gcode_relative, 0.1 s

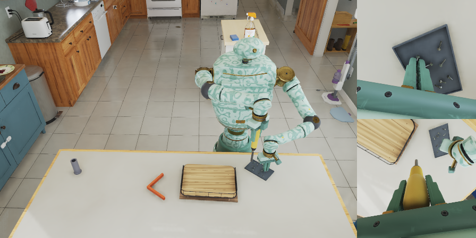R 539 19 359, 0 -1 -100, -71 71 0, 34. L 427 135 17, 0 1 -100, 24 -97 -1, 4. Base. Camera 1642 -248 1305, -79 -8 -60, -7 100 -4

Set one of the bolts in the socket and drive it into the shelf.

T1 G91 G1 X0.0 Y0.0 Z0.0 A0.0 B0.0 C0.0 S0.3
T2 G91 G1 X3.5 Y0.6 Z0.3 A0.0 B0.0 C0.0 S14.2
